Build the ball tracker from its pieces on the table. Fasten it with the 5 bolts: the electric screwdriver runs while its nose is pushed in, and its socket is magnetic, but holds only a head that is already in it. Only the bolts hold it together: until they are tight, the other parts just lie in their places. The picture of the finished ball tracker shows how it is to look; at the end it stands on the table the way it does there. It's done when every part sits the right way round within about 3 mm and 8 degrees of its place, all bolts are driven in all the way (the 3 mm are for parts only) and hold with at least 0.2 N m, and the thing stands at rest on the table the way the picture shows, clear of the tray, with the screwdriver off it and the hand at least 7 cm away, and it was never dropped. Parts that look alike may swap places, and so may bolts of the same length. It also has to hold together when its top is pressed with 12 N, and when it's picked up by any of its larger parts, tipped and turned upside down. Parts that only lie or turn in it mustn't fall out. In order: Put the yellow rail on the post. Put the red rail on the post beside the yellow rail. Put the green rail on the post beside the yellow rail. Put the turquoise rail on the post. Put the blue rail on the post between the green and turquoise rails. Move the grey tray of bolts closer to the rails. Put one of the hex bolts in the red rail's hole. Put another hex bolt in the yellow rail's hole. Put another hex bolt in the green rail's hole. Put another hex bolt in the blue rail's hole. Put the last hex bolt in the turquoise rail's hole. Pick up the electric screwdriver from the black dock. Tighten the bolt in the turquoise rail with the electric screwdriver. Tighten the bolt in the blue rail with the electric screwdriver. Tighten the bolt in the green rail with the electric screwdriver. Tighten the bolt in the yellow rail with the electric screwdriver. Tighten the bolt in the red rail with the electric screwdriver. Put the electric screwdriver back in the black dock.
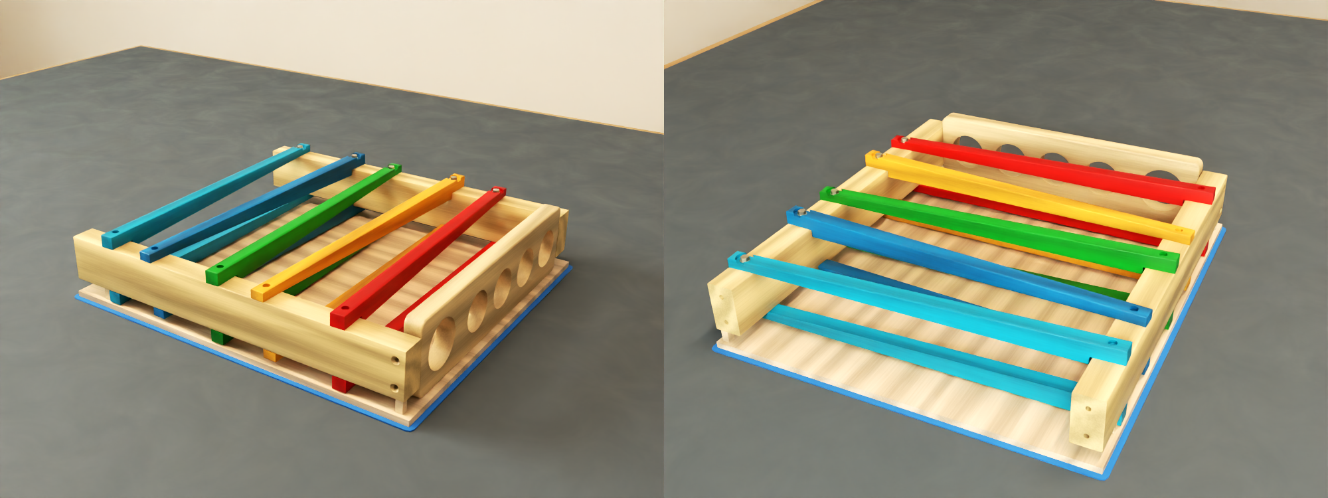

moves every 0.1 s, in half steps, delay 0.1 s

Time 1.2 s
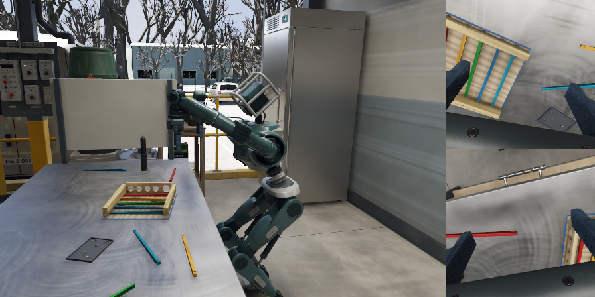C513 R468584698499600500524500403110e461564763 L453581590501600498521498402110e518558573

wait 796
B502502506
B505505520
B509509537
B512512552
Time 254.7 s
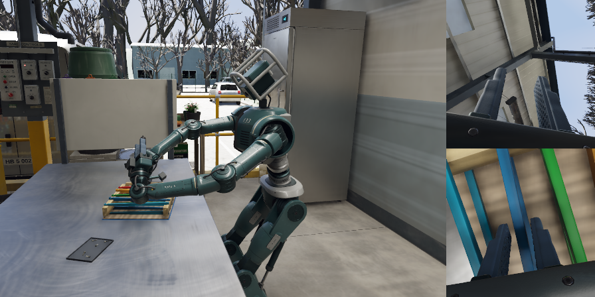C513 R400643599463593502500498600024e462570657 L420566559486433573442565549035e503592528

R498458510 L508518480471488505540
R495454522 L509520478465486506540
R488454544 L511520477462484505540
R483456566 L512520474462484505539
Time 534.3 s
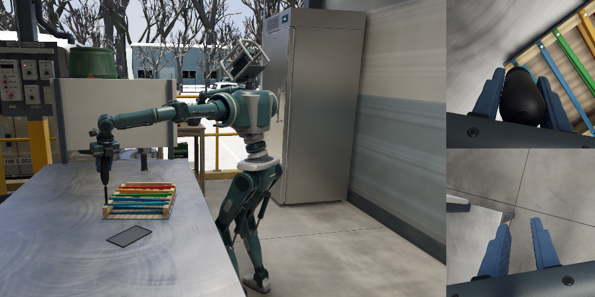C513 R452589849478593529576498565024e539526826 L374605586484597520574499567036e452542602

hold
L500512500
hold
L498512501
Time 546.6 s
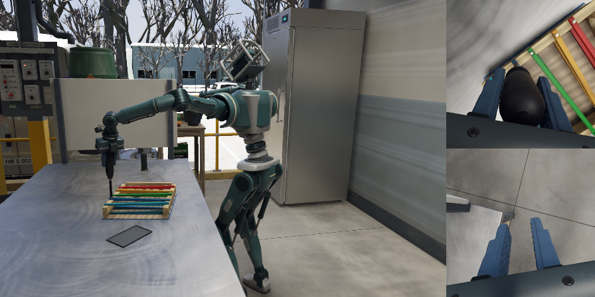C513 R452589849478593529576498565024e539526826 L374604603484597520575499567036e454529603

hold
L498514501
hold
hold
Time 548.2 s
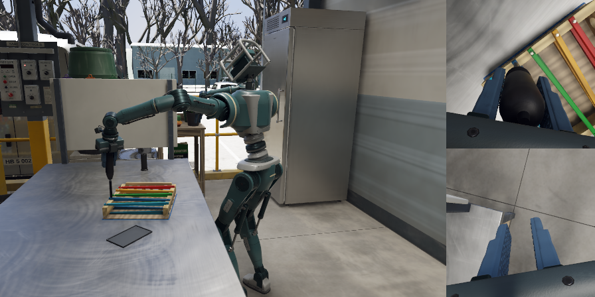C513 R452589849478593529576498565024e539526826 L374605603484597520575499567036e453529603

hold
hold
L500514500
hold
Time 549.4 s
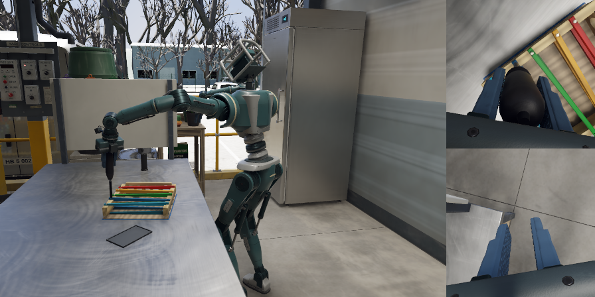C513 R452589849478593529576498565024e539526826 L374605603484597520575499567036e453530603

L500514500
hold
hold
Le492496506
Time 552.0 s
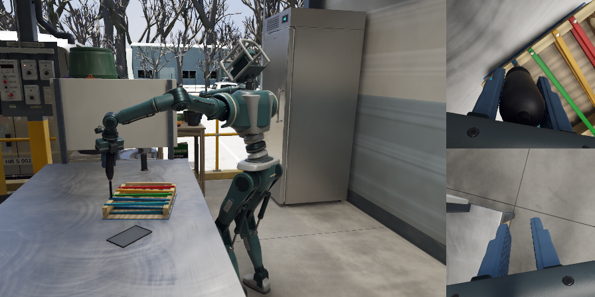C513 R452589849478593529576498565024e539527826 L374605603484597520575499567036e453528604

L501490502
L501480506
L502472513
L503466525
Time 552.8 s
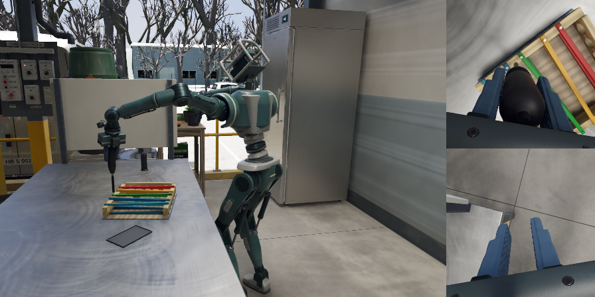C513 R452589849478593529576498565024e539526826 L375599610484597520575499566036e455523605

L503506510
hold
hold
L500498500
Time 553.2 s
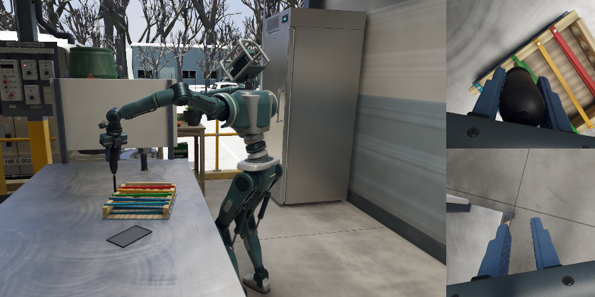C513 R452589849478593529576498565024e539527826 L375601613484597520575498566036e455523605

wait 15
L498498501
L496500502
L495502503
L493502503
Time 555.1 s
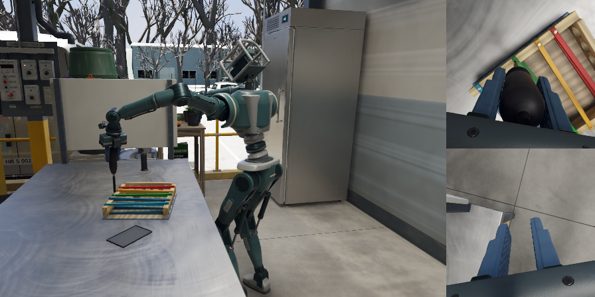C513 R452589849478593529576498565024e539527826 L375601613484597520575499566036e454523605

L493500503
L496500502
L500500500
L502502499
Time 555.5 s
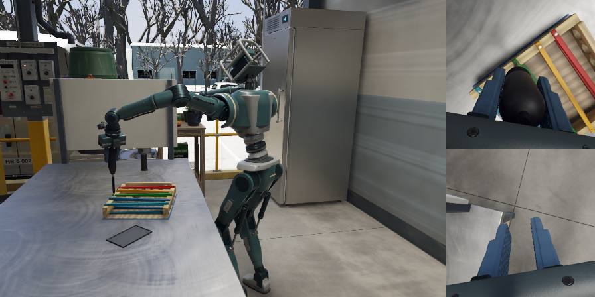C513 R452589849478593529576498565024e539527826 L373602613484597520575498566036e453525605

hold
L500502500
hold
L500502500
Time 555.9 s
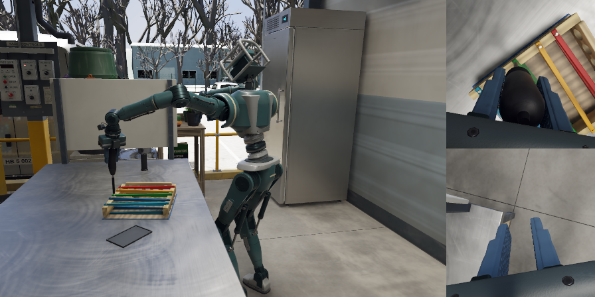C513 R452589849478593529576498565024e539527826 L373603613484597520575498566036e453525605

hold
L502500499
L500500500
hold
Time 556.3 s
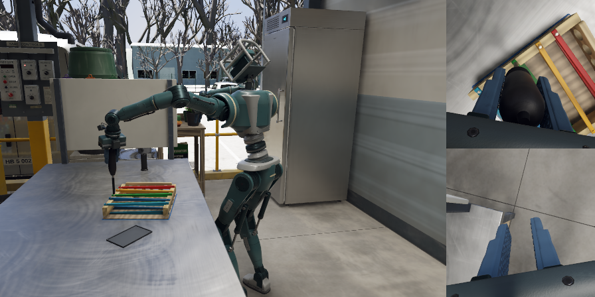C513 R452589849478593529576498565024e539527826 L374603613484597520575498566036e453525605

L500502500
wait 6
L500504500
L500508500
L500510500
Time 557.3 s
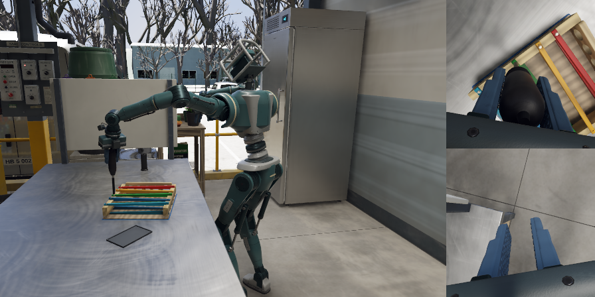C513 R452589849478593529576498565024e539527826 L374603613484597520575499566036e453525605

L500510500
L500510500
L500510500
L500512500
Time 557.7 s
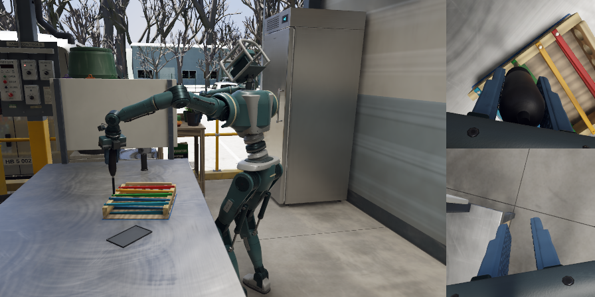C513 R452589849478593529576498565024e539527826 L374604613484597520575499567036e453525605

hold
L498512501
hold
L500512500
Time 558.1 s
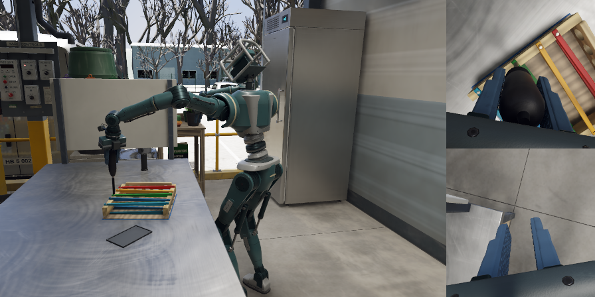C513 R452589849478593529576498565024e539527826 L374604613484597520575499567036e453526605

L500512500
L500512500
hold
L500514500
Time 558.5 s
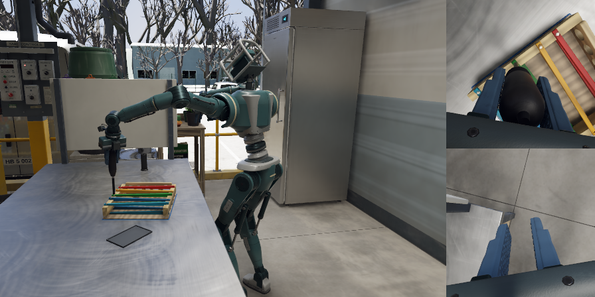C513 R452589849478593529576498565024e539527826 L374605613484597520575499567036e453526605

hold
hold
hold
hold
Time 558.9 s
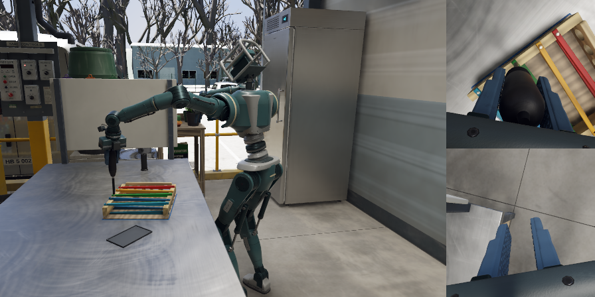C513 R452589849478593529576498565024e539527826 L374605613484597520575499567036e453526605

L498514501
hold
L500514500
hold
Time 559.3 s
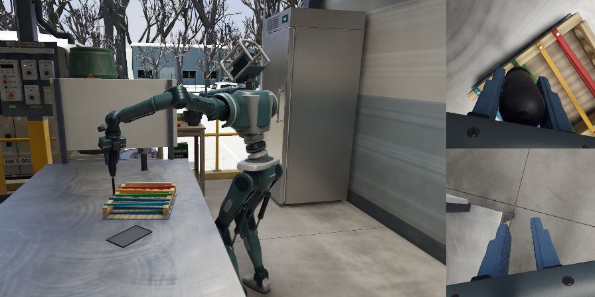C513 R452589849478593529576498565024e539527826 L374605613484597520575499567036e452526605

hold
hold
hold
L500514500
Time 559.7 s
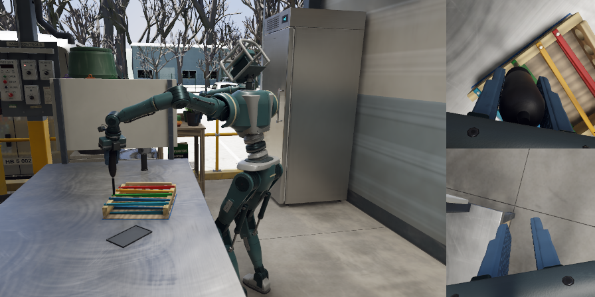C513 R452589849478593529576498565024e539527826 L374605613484597520575499567036e453526605

hold
hold
L498514501
hold
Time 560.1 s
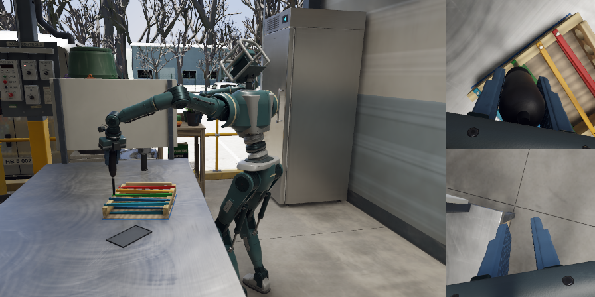C513 R452589849478593529576498565024e539527826 L374605613484597520575499567036e453526605

hold
L500514500
hold
hold
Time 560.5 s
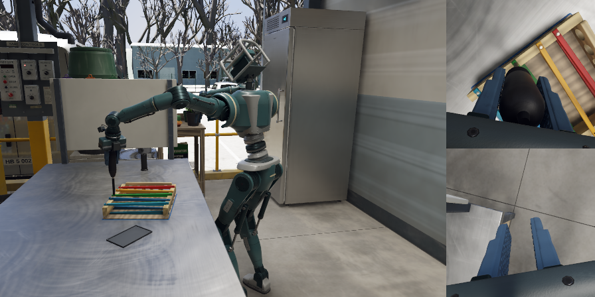C513 R452589849478593529576498565024e539527826 L374605613484597520575499567036e452526605

hold
hold
L500514500
hold
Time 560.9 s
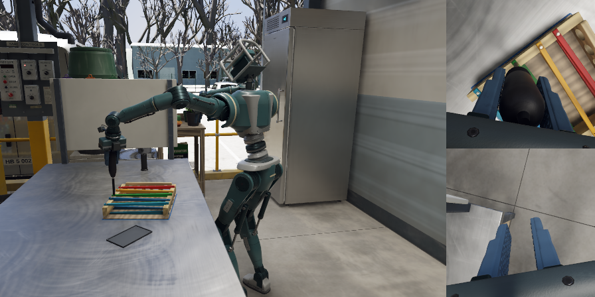C513 R452589849478593529576498565024e539527826 L374605613484597520575499567036e453526605

hold
hold
hold
L500514500
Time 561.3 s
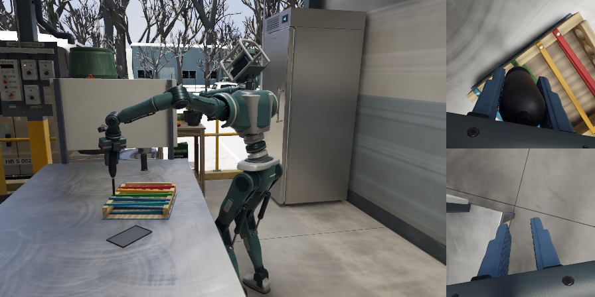C513 R452589849478593529576498565024e539527826 L374606613484597520575499567036e453526605

hold
hold
hold
L500514500
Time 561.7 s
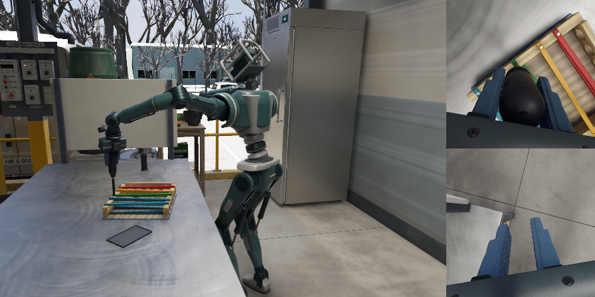C513 R452589849478593529576498565024e539527826 L374606613484597520574499567036e453526605

hold
hold
hold
hold
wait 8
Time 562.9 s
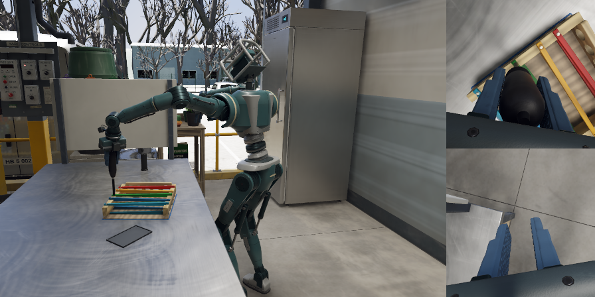C513 R452589849478593529576498565024e539527826 L374606613484597520575499567036e453526605

hold
hold
hold
hold
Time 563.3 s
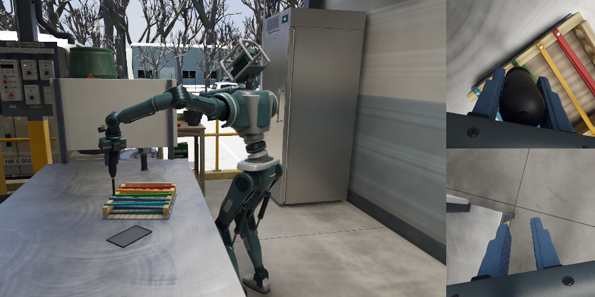C513 R452589849478593529576498565024e539527826 L374606613484597520575499567036e453526605

hold
hold
hold
hold
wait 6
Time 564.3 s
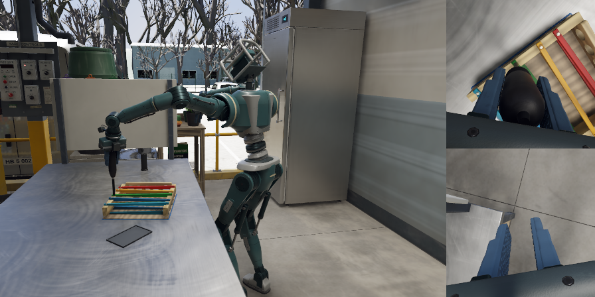C513 R452589849478593529576498565024e539527826 L374606613484597520575499567036e453526605

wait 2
L498512501
L498510501
L500502500
L502492499
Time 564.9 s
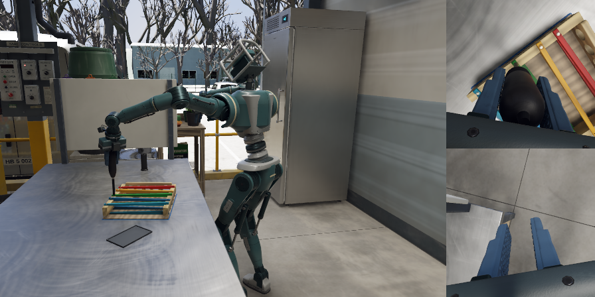C513 R452589849478593529576498565024e539527826 L373606613484597520575498567036e452527605

L502484504
L501476511
L501466524
L503466539
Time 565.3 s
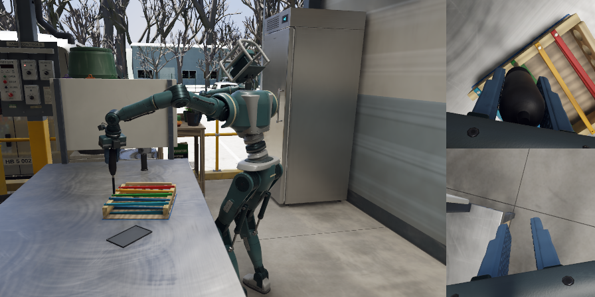C513 R452589849478593529576498565024e539527826 L374602615484597520575499566036e453525605

L504480549
L506490555
L506498550
L504502540
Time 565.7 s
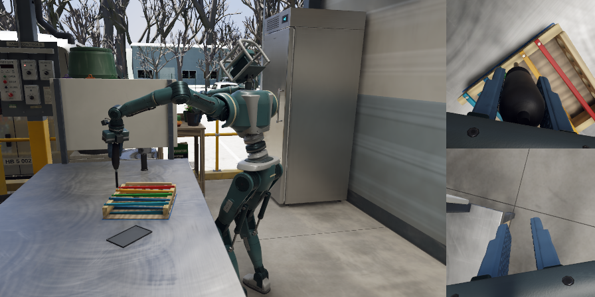C513 R452589849478593529576498565024e539526826 L374599625484597520575499566036e454521606

L502506523
L500506509
L499504503
hold
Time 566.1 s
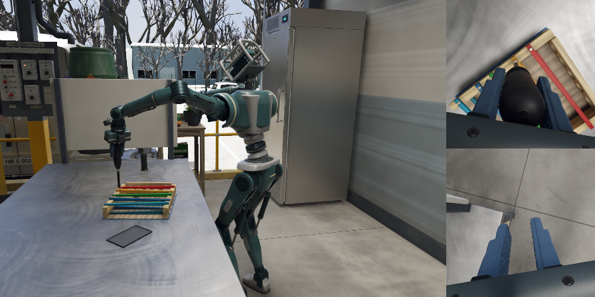C513 R452589849478593529576498565024e539527826 L375600629484597520575499566036e453521607

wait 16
L500498500
L498500501
L496502502
L495502503
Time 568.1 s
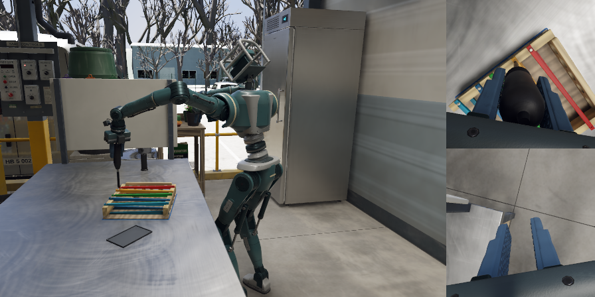C513 R452589849478593529576498565024e539527826 L374601629484597520575499566036e453521607

L496500502
L498500501
L500500500
L500502500
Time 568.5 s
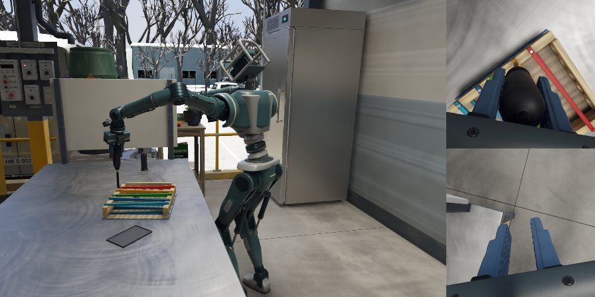C513 R452589849478593529576498565024e539527826 L373602630484597520575498566036e452522607

hold
L500502500
hold
L502502499
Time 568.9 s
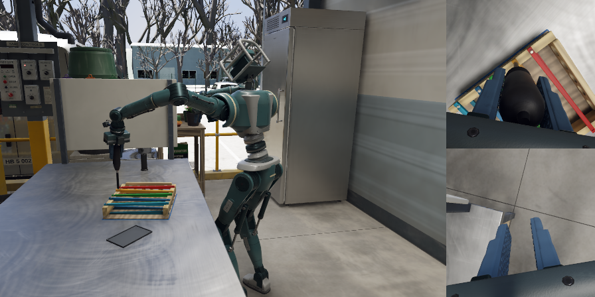C513 R452589849478593529576498565024e539527826 L373602630484597520575499566036e452523607

L502502499
hold
hold
hold
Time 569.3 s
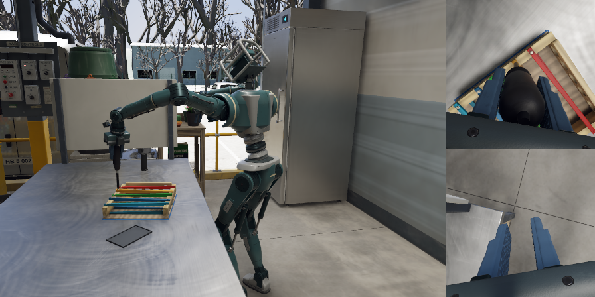C513 R452589849478593529576498565024e539527826 L373602630484596520575499566036e452523607

hold
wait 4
Le500512496
hold
L500506500
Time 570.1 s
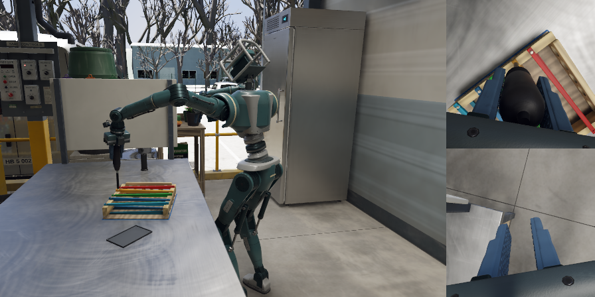C513 R452589849478593529576498565024e539527826 L373602630484597520575499566036e452524606

L500508500
L498510501
L498510501
hold
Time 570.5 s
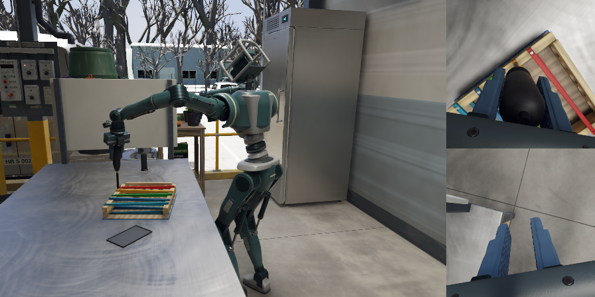C513 R452589849478593529576498565024e539527826 L373603630484597520575499566036e452525606

L500510500
L500512500
hold
L500512500
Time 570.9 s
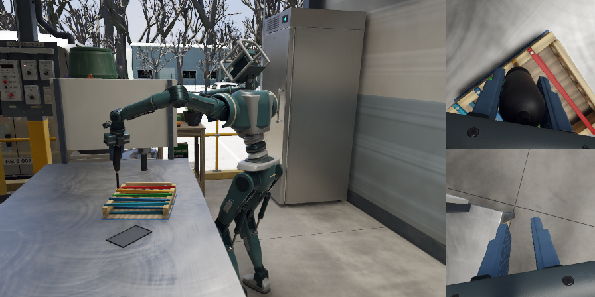C513 R452589849478593529576498565024e539527826 L373603630484597520575499566036e451525606

hold
L500512500
L500512500
L500514500
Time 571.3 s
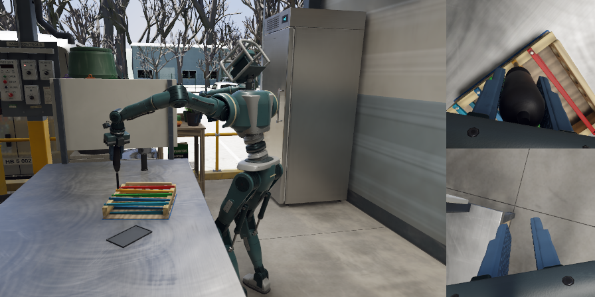C513 R452589849478593529576498565024e539527826 L373604630484597520575499567036e451525606

hold
hold
hold
hold
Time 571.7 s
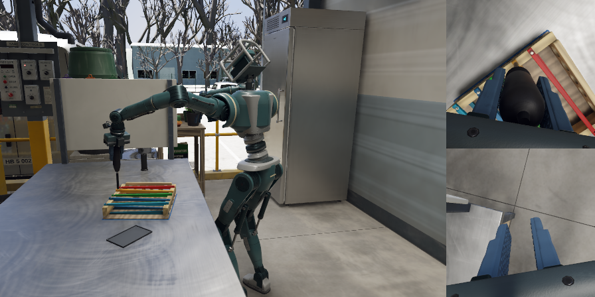C513 R452589849478593529576498565024e539527826 L373604630484597520575499567036e451525606

L500514500
hold
hold
hold
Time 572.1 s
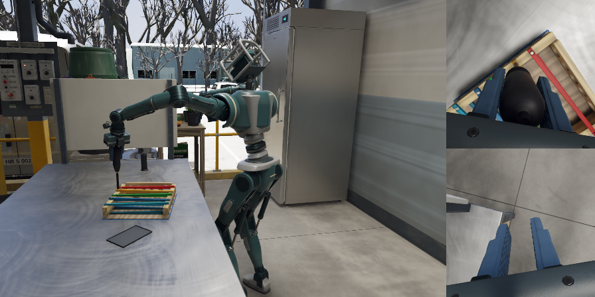C513 R452589849478593529576498565024e539527826 L373604630484597520575499567036e451526606

L500514500
hold
hold
hold
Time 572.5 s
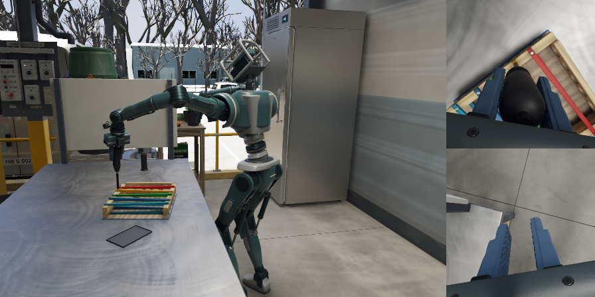C513 R452589849478593529576498565024e539527826 L373604630484597520575499567036e451526606

L500514500
hold
hold
L500514500
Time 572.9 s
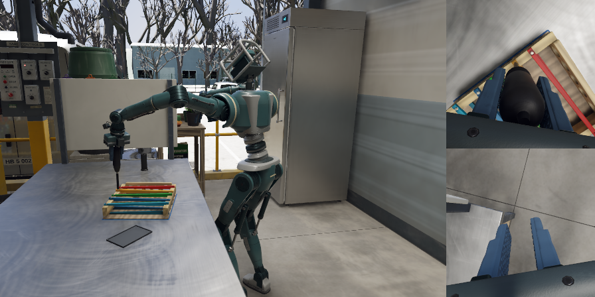C513 R452589849478593529576498565024e539527826 L373604630484597520575499567036e451526606

hold
hold
L500514500
hold
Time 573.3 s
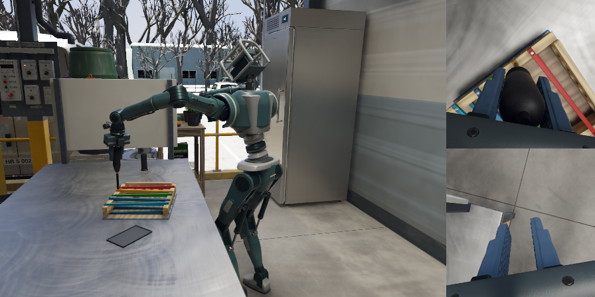C513 R452589849478593529576498565024e539527826 L373604630484597520575499567036e451526606

hold
L500514500
hold
hold
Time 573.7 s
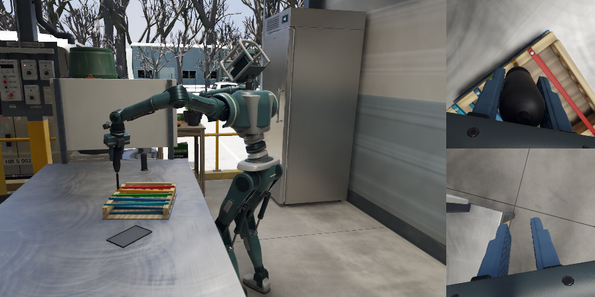C513 R452589849478593529576498565024e539527826 L373604630484597520575499567036e451526606

L500514500
hold
hold
L500514500
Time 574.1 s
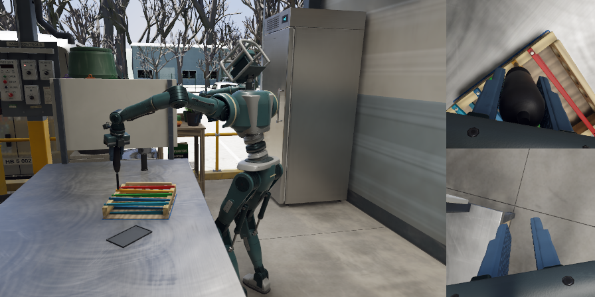C513 R452589849478593529576498565024e539527826 L373605630484597520575499567036e451526606

hold
hold
L500514500
hold
